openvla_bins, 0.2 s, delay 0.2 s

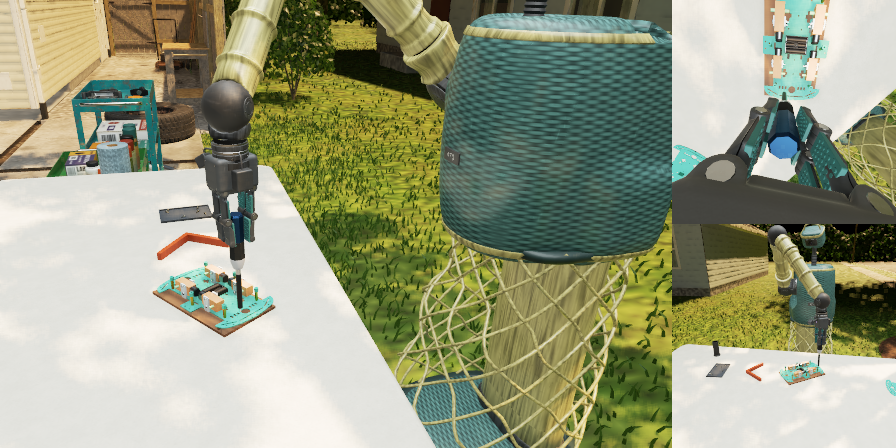R -187 14 951, -1 92 38, 79 -23 57, 26. Base. Camera 599, 3 -92 -40

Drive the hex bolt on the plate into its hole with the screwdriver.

118 114 133 128 128 128 0 128 128 128
